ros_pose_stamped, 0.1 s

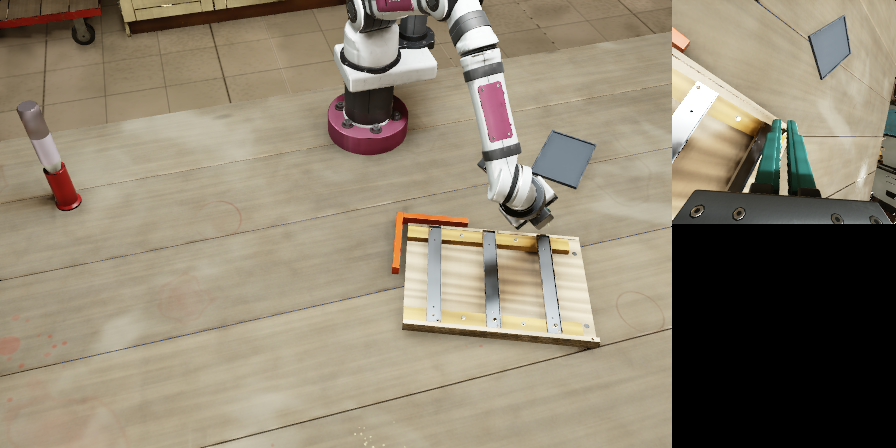R 391 197 830, -30 56 -77, -10 78 61, 6. Camera 1045 -352 1668, -65 18 -74, 26 97 0
pose: {position: {x: 0.3910, y: 0.1970, z: 0.8302}, orientation: {x: 0.096, y: -0.935, z: -0.315, w: 0.129}}
gripper: {position: 0.0061}

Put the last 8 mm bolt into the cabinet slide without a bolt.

pose: {position: {x: 0.4130, y: 0.1649, z: 0.8292}, orientation: {x: -0.072, y: -0.926, z: -0.339, w: 0.153}}
gripper: {position: 0.0036}
